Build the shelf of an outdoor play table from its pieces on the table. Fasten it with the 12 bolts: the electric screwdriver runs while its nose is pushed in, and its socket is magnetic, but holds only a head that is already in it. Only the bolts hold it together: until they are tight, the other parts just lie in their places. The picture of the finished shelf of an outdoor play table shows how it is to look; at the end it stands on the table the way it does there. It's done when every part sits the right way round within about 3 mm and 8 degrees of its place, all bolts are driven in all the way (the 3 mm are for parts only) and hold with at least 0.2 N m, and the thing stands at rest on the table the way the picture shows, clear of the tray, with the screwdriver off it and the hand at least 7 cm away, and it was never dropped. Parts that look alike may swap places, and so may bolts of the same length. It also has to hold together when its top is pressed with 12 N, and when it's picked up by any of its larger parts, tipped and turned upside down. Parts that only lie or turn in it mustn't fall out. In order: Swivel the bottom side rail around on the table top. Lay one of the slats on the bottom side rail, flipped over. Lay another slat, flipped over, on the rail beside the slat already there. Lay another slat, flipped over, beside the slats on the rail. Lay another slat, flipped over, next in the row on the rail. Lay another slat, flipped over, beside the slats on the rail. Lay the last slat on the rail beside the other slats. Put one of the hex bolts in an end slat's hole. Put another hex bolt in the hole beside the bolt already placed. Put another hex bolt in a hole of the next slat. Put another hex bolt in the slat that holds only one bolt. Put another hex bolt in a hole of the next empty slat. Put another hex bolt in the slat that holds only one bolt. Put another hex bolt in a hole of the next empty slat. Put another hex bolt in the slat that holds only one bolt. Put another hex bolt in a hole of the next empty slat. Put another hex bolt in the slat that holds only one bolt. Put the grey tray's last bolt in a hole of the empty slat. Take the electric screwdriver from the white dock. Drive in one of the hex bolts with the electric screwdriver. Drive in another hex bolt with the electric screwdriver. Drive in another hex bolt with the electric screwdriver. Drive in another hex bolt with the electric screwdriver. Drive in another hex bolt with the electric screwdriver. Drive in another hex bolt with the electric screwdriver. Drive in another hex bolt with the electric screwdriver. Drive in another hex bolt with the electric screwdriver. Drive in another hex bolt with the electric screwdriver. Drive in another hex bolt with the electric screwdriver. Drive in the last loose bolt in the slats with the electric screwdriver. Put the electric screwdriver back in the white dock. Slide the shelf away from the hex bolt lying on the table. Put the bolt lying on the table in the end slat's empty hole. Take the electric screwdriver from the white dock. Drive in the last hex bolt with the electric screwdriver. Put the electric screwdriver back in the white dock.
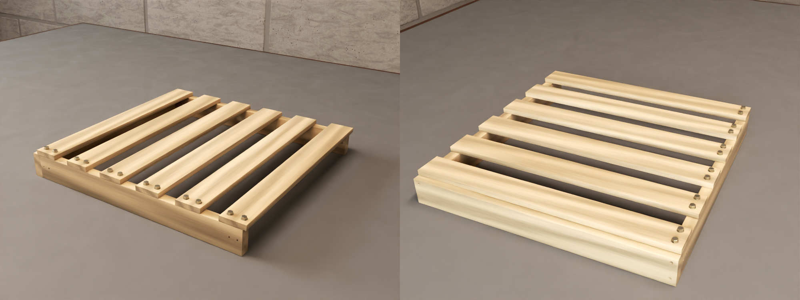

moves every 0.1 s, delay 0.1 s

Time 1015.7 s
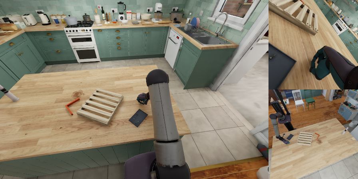C545 R516698404497600502424497565000t518539606i519552608m507544567r490541560l479541554e526574341

R501507503
R500505501
R501504499
hold
hold
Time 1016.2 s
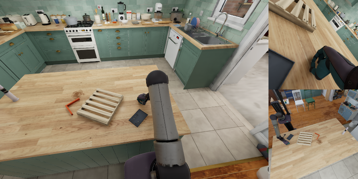C545 R516700405498600503426496567000t518539606i519552608m507544567r490541560l479541554e526576342

Rt500502499i500498499
Rt500501500i500499500
Rt500498500i500502500
Rt500496500i499504500
Rt500494501i499505500
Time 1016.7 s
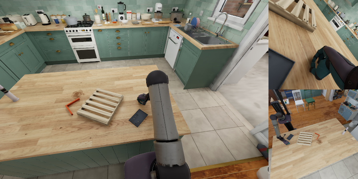C545 R516701405498600503426496567000t518537606i519554608m507544567r490541560l479541554e526576342

Rt500498500i499505500m500500502r500500502l500500501
Rt500499500
Ri500502500m500500502l500500502
Rm500500502r500500502
R500498500m500499503r500500502l500500502
R500496500499501500500m500499503r500500502
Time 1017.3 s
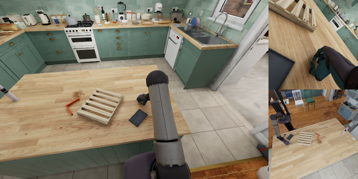C545 R516701405498600503426496567002t518535607i518559608m507544570r490541563l478541556e526576342

R501493500498501502500m500500502r500500502
R502493501495502504500m500501502l500499501
R504494501493503507500
R504497502490504510500r500499501
R505498503488505512500l501500501
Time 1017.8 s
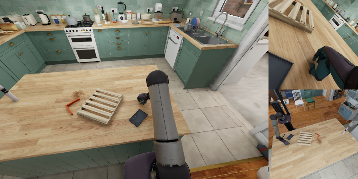C545 R517698405490599495429497570002t518535607i518559608m507544574r490541565l478540558e527577342

R505499503487505513500
R505499502488504512500l500500501
R504499502490504511500l500499501
R503499501493503508500
R503499501495502505500
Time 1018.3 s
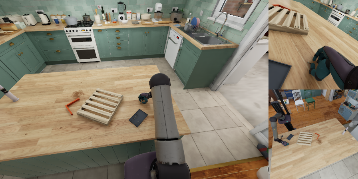C545 R518698406473594480434497575002t518535607i518559608m507544574r490540566l479539560e532584346

hold
hold
R500500499500500501500
hold
hold
